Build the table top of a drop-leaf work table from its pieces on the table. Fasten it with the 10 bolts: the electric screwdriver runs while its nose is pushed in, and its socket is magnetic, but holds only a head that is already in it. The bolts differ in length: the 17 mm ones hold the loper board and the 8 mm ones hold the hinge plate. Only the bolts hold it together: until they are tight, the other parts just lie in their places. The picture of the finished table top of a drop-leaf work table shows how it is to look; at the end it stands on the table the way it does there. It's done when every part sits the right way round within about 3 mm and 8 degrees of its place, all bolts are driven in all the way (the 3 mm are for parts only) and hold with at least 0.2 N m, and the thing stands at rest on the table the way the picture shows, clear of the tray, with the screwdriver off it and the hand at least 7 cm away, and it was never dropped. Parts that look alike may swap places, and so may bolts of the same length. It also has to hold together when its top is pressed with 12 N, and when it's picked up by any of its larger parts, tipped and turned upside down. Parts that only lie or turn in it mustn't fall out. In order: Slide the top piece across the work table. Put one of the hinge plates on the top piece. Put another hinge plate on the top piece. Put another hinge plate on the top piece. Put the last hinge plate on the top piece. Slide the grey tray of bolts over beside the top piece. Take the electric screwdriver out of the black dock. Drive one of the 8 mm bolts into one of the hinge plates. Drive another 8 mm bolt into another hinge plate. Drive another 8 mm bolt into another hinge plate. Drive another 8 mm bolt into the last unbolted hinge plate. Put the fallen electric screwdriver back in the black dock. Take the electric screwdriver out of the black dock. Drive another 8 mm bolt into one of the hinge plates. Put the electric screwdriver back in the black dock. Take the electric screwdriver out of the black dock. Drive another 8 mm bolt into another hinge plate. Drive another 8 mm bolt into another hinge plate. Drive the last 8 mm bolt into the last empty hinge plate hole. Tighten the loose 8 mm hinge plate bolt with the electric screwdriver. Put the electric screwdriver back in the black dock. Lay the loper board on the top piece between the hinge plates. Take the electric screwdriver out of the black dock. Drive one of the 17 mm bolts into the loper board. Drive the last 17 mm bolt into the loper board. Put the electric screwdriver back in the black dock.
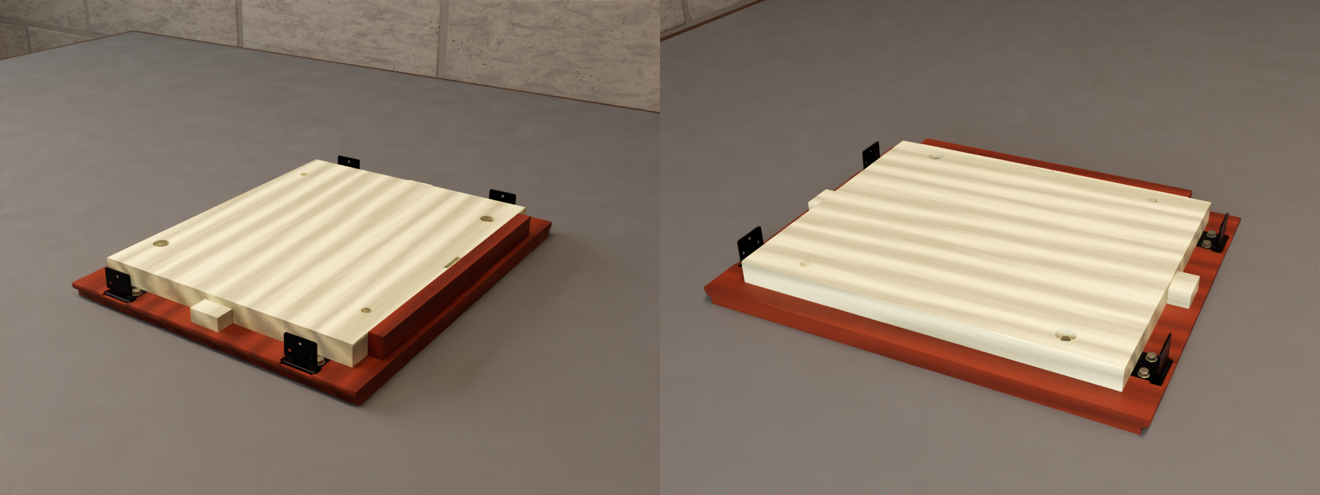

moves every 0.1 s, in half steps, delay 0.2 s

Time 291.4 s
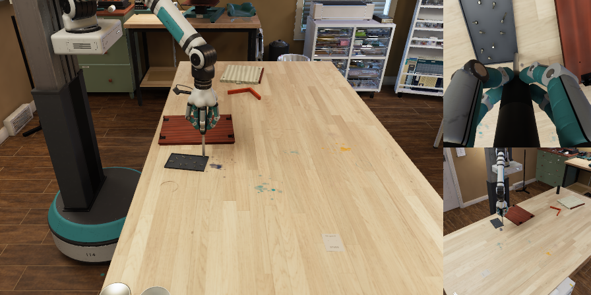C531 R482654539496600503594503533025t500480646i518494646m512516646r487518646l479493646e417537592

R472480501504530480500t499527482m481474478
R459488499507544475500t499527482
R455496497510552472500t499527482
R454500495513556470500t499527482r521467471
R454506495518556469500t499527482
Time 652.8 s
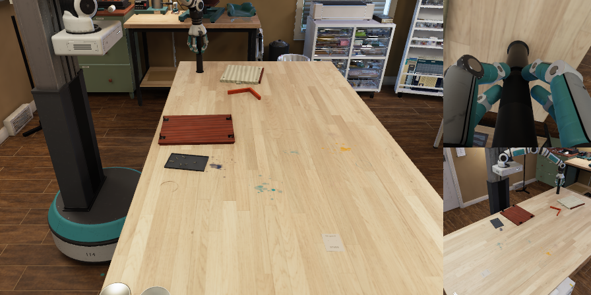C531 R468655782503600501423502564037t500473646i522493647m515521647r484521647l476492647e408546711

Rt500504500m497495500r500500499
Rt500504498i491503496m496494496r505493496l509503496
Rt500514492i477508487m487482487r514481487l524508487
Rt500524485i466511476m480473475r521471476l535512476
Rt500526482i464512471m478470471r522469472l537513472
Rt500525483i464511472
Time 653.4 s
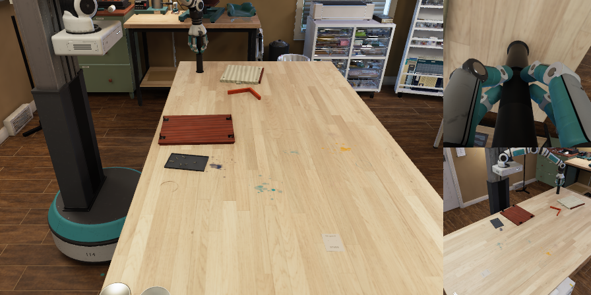C531 R468655782503600501423502564028t500478647i519494647m512517647r486519646l477492646e408546711

Rm479471472l536513473
hold
Rr521469473
hold
Rm478471472
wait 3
R497490500
R496478498
R496456498
R497434500
R500418500498500501500
R500406500498500504500
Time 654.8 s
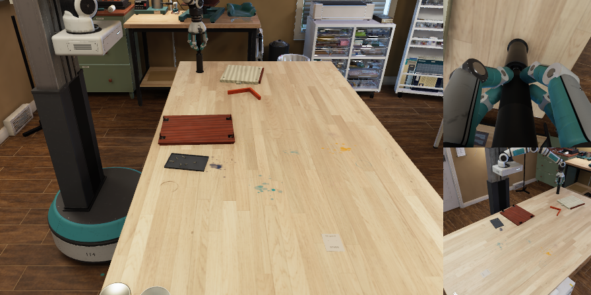C531 R468650782503600501423502564026t500479645i518494646m511516646r488518646l479493646e407543711

R500404500
R500412500500500503500
R499430498
R499450498l535514474
R499468498498500501500
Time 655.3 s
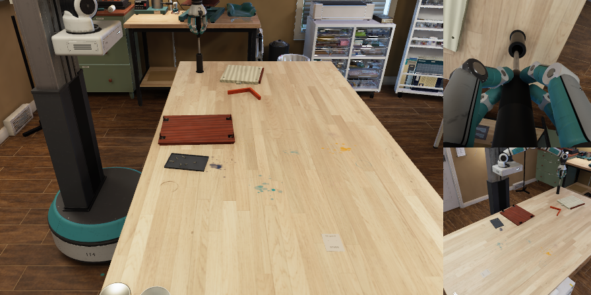C531 R468627783501600500424501564026t500479645i518494646m511516646r488518646l479493646e405533708

Rr520469473
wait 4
Rr520468473
hold
Rm477471472
hold
hold
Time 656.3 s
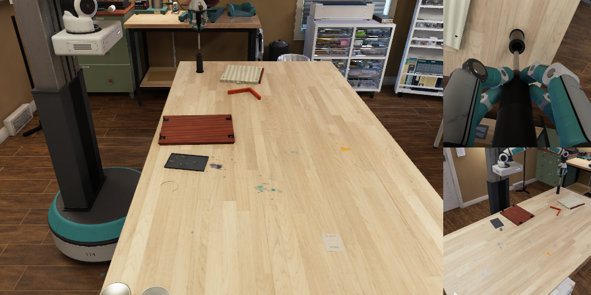C531 R468622783500600499424501564026t500479645i518494646m511516646r487518646l478493646e405532707

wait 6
Rl535515474
hold
hold
hold
Rt499525484
Rt499525484
Rt499525484
Rt499525484
Rt499525484
Rt499525484
Rt499525484
Rt499525484
Rt499525484
Rt499525484
Rt499525484
Rt499525484
Rt499525483l535515473
Rt499525483
Rt499525484i465510473
Rt499525484
Rt499525484
Rt499525483r520468472
Rt499525484
Rt499525484
Rt499525484
Rt499525483
Rt499525483
Rt499525483
Rt499525483
Rt499525484
Rt499525484
Rt499525484
Rt499525483i466510473
Rt499525483l535516473
Rt499525483
R498494494t499525483
R498496473500504500500t499525484
R496500447500510500500t499525484
R496502429500514500500t499525484
R498500419500516500500t499525484
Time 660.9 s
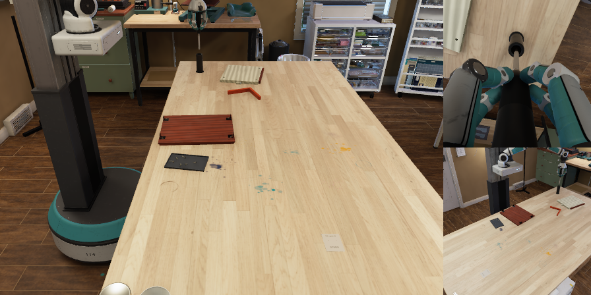C531 R468622779500600499425501566026t500479645i518494646m511516646r487518646l478493646e405530706

R498502409500516500500t499525484
R498502401500518500500t499525484l536516473
R498502398500520500500t499525484
R498502398500522500500t499525483l535515473
R498502398500520500500t499525484i466510474l535515474
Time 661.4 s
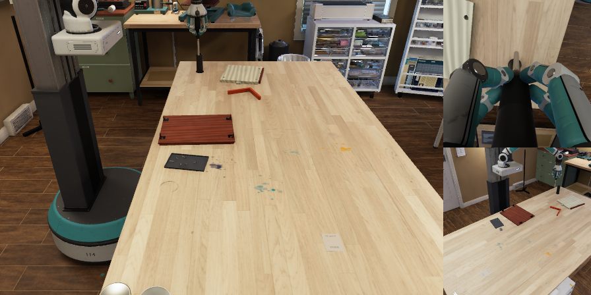C531 R468624755500600500436500577026t500479645i518494646m511516646r487518646l478493646e403514694

R497502396500520500500t499525484
R497502396498520501500t499525483r520467472l535516473
R497504396498520501500t499525483
R498504398499520498500t499525484m477472472
R498504398499520498500t499525484r520468473
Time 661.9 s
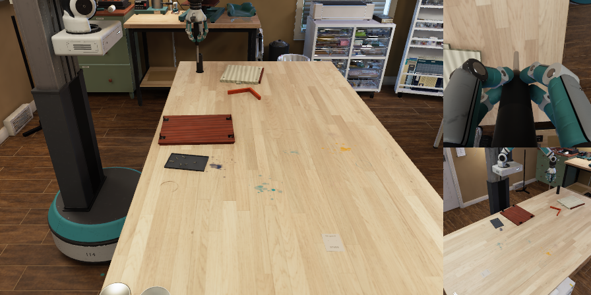C531 R469626728500600500453500588025t500479645i518494646m511516646r487518646l478493646e401503681

R498504398500520500500t499525484
R498504398498520501500t499525484
R498502398498520501500t499525484
R498502398499520498500t499525484
R498504398499520498500t499525484
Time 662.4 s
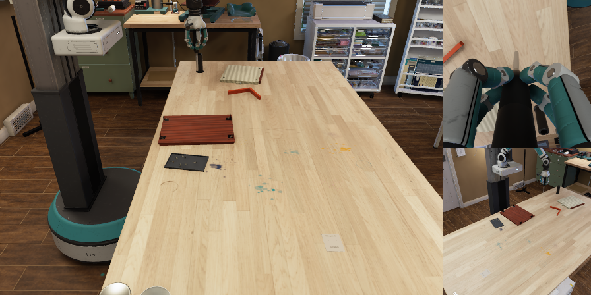C531 R469628700500600500470500595025t500479645i518494646m511516646r487518646l478493646e400497669

R498504398498520501500t499525484
R498504398498520501500t499525483
R498502398499520498500t499525483
R496504398499520498500t499525484
R496506398500520500500t499524484
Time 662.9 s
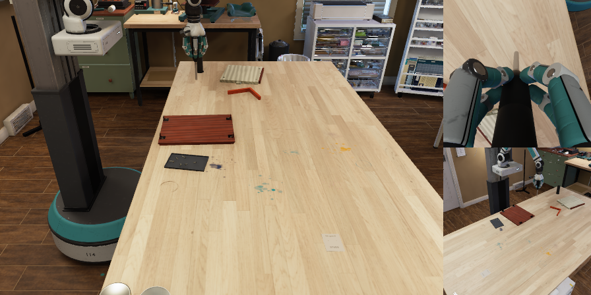C531 R469630672499600500489500599025t500479645i518494646m511516646r487518646l478493646e400494657

R497506396500522500500t499524484r519467473
R497504396497522500500t499524484
R497504399497520500500t499525484
R498504401500520500500t499525484l535515474
R498504398500520500500t499524484
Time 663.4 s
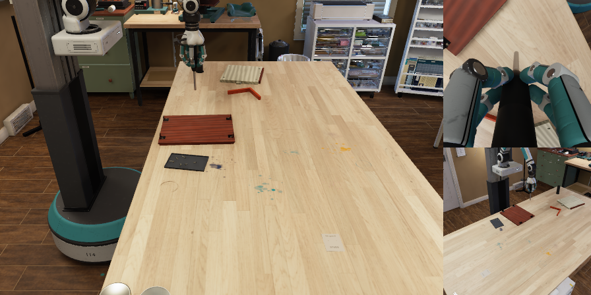C531 R469632645500600500509500600025t500479645i518494646m511516646r487518646l478493646e400494646

R498504398497520500500t499524484
R498504398497520500500t499524484i467510475
R500504399499520498500t499525484
R500504399500520500500t498524484
R500502399500520500500t498524484l535516473
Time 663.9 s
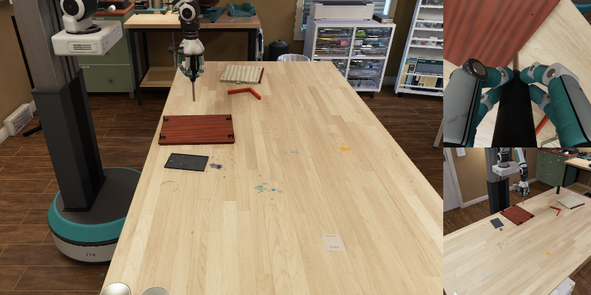C531 R469635617499600500528500596025t500479645i518495646m511516646r487518646l478493646e402496634

R498504398497520500500t498524484
R497504396497520500500t498524484
R498504398500520500500t498524484
R498504398500520500500t498524484
R498504398497520500500t498524484
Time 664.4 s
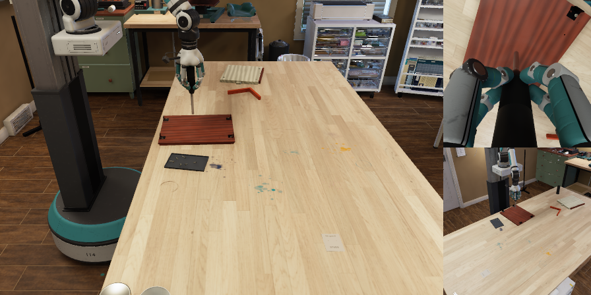C531 R469636592499600500544500590025t500479645i518495646m511516646r487518646l478493646e404500621

R497504399497520500500t498524484
R497504402499520498500t498524484
R497504402499520498500t498524484
R498502401497520500500t498524484
R501502401498520501500t498524484
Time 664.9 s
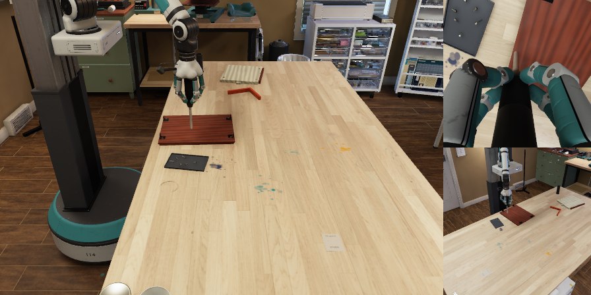C531 R469639561500600500562500579025t500479645i518495646m511516646r487518646l478493646e406508608

R501504404500520500500t498524484
R499508405499520498500t498524484
R499516413499518498500t498524484
R499524426497512500500t498524484l535516474
R499530450497506500500t498524484
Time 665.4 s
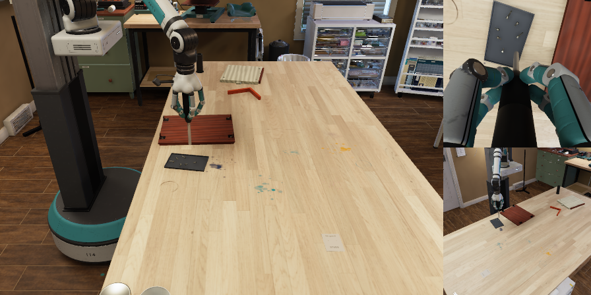C531 R469641537499600501574500567025t500479645i518495646m511516646r487518646l478493646e408521594

R497530476t498524484
R498522494t498524484l535516473
R498512501t498524484
R498502501t498524484i468509476
R498498501t498524484
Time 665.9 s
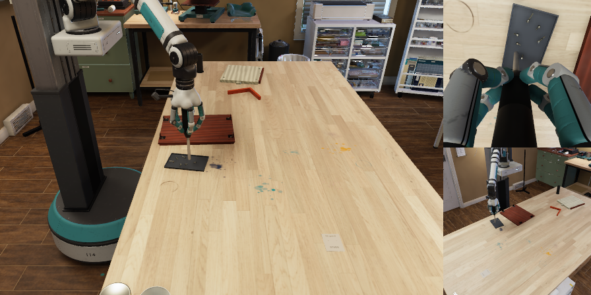C531 R469649525499600500578501562025t500479645i518495646m511516646r487518646l478493646e409532587

Rt498524484
Rt498524484r519467472
Rt498524484
Rt498524484m478472472
Rt498524484
Rt498524484
Rt498524484
Rt498524484
Rt498524484
Rt498524484
Rt498524484
Rt498524484
Rt498524484
Rt498524484
Rt498524484
Rt498524484
Rt498524484
Rt498524484
Rt498524484
Rt498524484
Rt498524484
Rt498524484i469509477
Rt498524484
Rt498524484m478473473
Rt498524484
R497496503t498524484
R487502503t498524484
R478508506t498524484
R478512506t498524484
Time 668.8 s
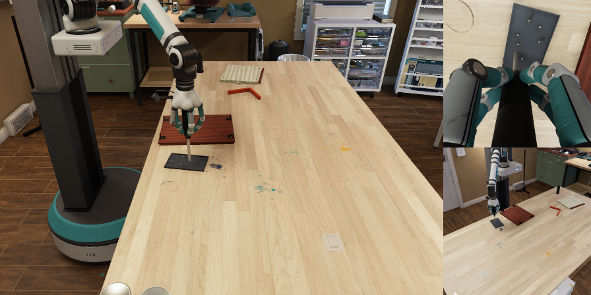C531 R469650525499600500578501563025t500479645i518495646m511516646r487518646l478493646e409533587

R487512503t498524484
R491512502t498524484
R496506501t498524484
R498502501t498524484
R498500501t498524484
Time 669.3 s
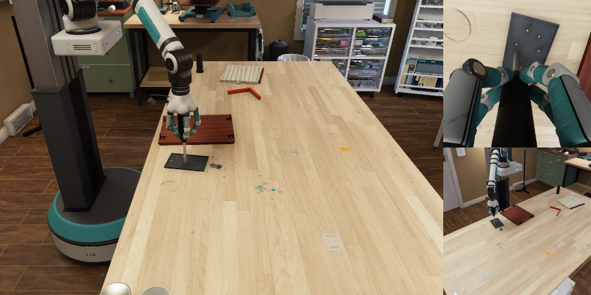C531 R465655525499600500578501563025t500479645i518494646m511516646r487518646l478493646e408532586

R498500501t498524484
R500500503500502500500t498524484
R501500510500512500500t497524484
R503498516500522500500t497524484
R504498520500526500500t497524484l534516474
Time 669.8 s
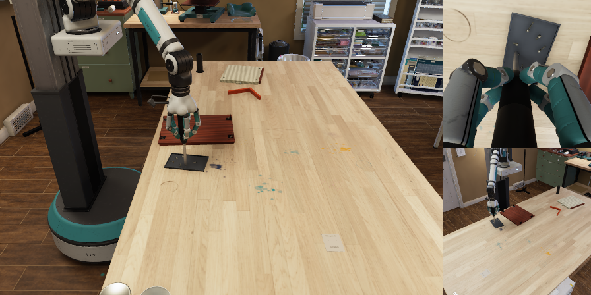C531 R465655525499600500579501561025t500479645i518494646m511516646r487518646l478493646e409533586

R506498519500528500500t497524484
R506498519500530500500t497524484l535516473
R507498518502530499500t497524484i470509478
R509498519502530499500t497524484
R510498518500532500500t497524484
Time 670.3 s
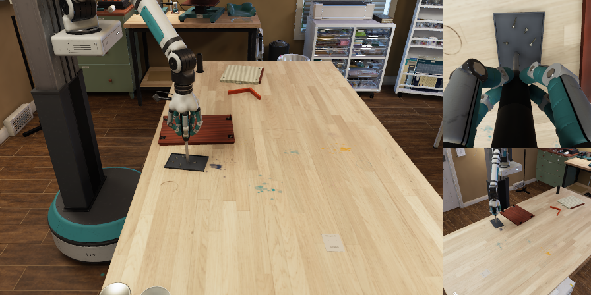C531 R467655530499600499592501538025t500479645i518494646m511516646r487518646l478493646e410532588

R510500515500532500500t497524484
R510500515500532500500t497524484
R510500515502532499500t497524484l534516474
R513500515502532499500t497524484
R513500512500532500500t497524484l535516473
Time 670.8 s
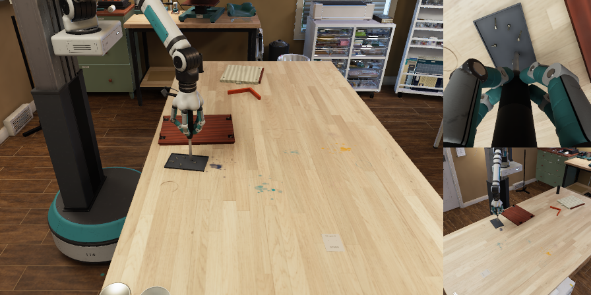C531 R471655534499600500600501509025t500479645i518494646m511516646r487518646l478493646e411531590

R515498511500532500500t497524484
R514498509502532499500t497524484
R515500508500532497500t497524484
R515500508499530498500t497524484
R518500508500528500500t497524484
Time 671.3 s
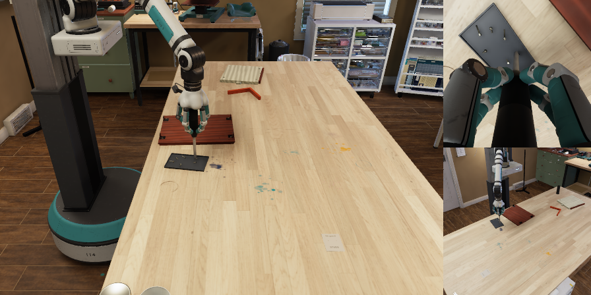C531 R475655536499600500598501479025t500479645i518494646m511516646r487518646l478493646e413533591

R518500505502522499500t497524484
R515500505502512499500t497524484
R515500505500506500500t497524484
R515500505t497524485r519467473l534516474
R512500505t497524484r519467472
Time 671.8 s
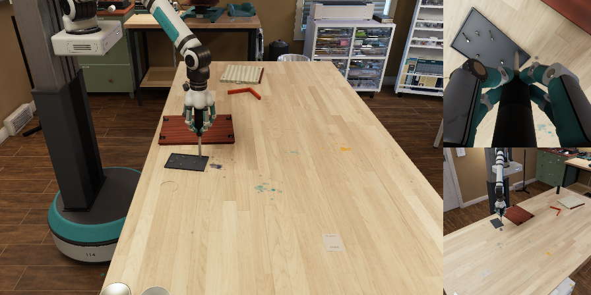C531 R479655537499600500592501460025t500479645i518494646m511516646r487518646l478493646e415535592

R506500510500498497500t497524484l535516473
R502498509500490497500t497524484
R501498504500480500500t497524484r519467473
R498500501500474500500t497524485
R497500500502470499500t497524485i470509479
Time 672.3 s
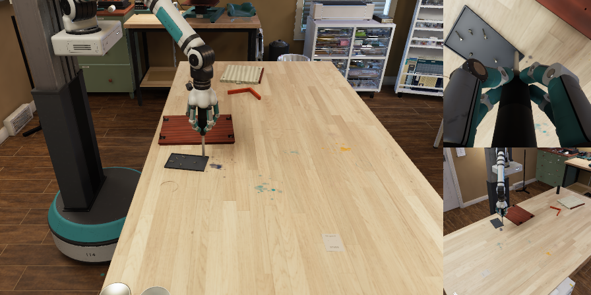C531 R482655539499600500593501463025t500479645i518495646m511516646r487518646l478493646e417536593

R497498500502480499500t497524485
R497496500500492500500t497524485m478473474l534516474
Rt497524485
R498494501t497524484l536516472
R498492501t497524484
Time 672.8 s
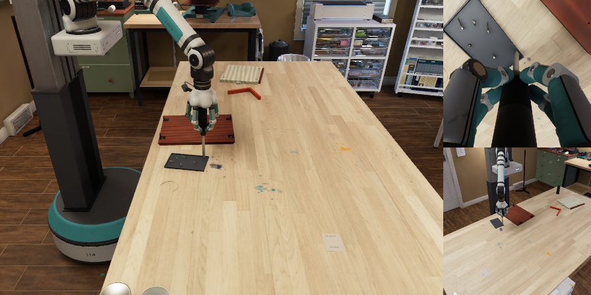C531 R482655539499600500598501479025t500479645i518495646m511516646r487518646l478493646e417536593

R498492501t497524484r519466472l535516473
R498490501t497524484
R497490503t497524485r519467473
Rt497524485
Rt497524485
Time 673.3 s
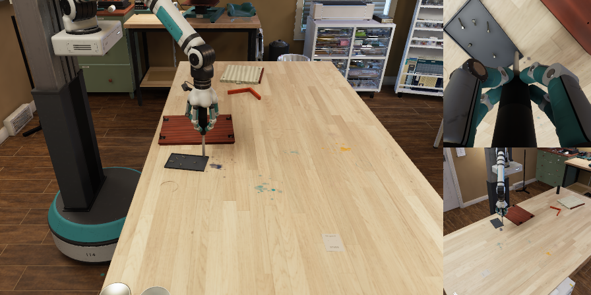C531 R482654539499600500598501479025t500479645i518495646m511516646r487518646l478493646e417536593

Rt497524484r519466472
Rt497524484m478474474
R498496501t497524485
Rt497524485r519467473l535517473
R494492500500504497500t497524485
R485482498502512490500t497524485
R470478497504522480500t497524485
R455486494506536471500t497524485
R445496492511544464500t497524485
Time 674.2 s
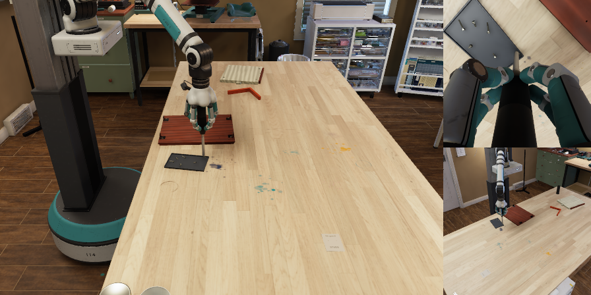C531 R481653538502600501597498475025t500479645i518495646m511516646r487518646l478493646e415533593

R444504493515546463500t497524485
R447508494519546464500t497524485
R448512492522544465500t497524485
R450516491525542465500t497524485
R448522492529542464500t497524485
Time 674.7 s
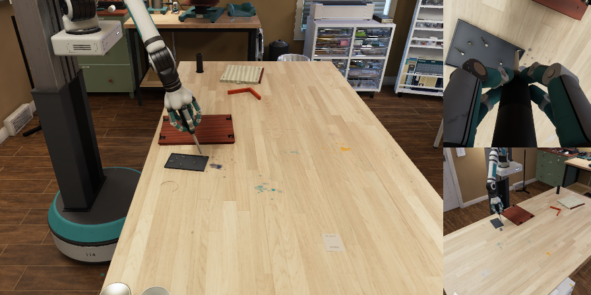C531 R469653537534594505576476439025t500479645i518495646m511516646r487518646l478493646e401521588

R447526494534542463500t497524485
R449528494538540461500t497524485
R452532494541538462500t497524485
R454536493544534462500t497524484
R457540493545530461500t497524484i471508479
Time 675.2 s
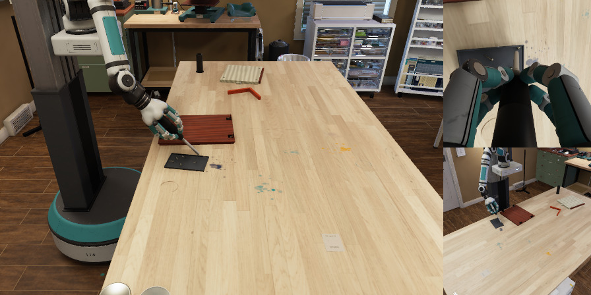C531 R457659534566575510537480409025t500479645i518495646m511516646r487518646l478493646e389526576

R462546496544524462500t497524484
R469546498535518467500t497523484r518466472
R479540500522510473500t497523485
R487528501510504481500t497523485r518467473l534516474
R494514502t497523485
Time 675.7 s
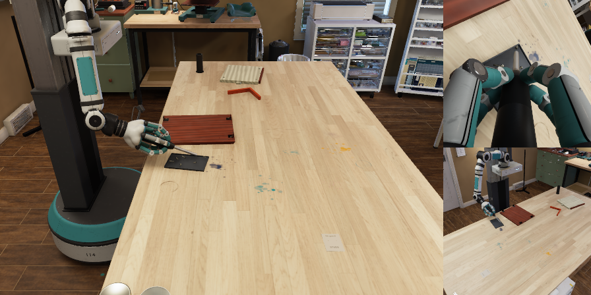C531 R448669532588545514511509401025t500480645i518495646m511516646r487518646l478493646e379550562

R498502501500500497500t497523485
Rt497523485
Rt497523485
Rt497523485
Rt497523485
